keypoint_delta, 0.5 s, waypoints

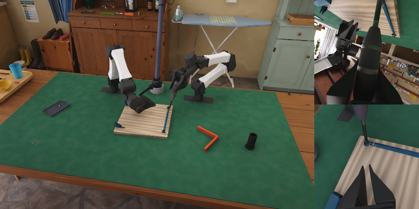R -19 850 1200, 67 70 26, 35 1 -94, 12. L 96 756 1216, -70 33 -63, 69 14 -71, 35. Camera 916, 0 58 82, 100 0 0

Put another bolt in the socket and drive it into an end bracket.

R500500500498500504501500496 L503501501494496506507499491
